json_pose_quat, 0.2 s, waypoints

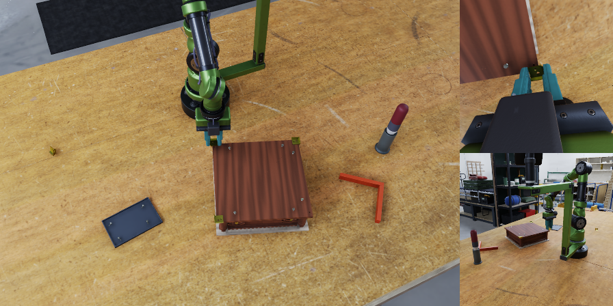R 241 -69 110, 0 -1 -100, -35 -94 1, 23. Camera 943 -341 1097, -53 24 -81, 41 91 1
{"arm": {"position": [0.241, -0.069, 0.110], "rotation": [0.003, 0.984, -0.178, 0.000], "gripper": 0.023}}

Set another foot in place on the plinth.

{"arm": {"position": [0.241, -0.069, 0.106], "rotation": [0.003, 0.984, -0.177, 0.001], "gripper": 0.000}}
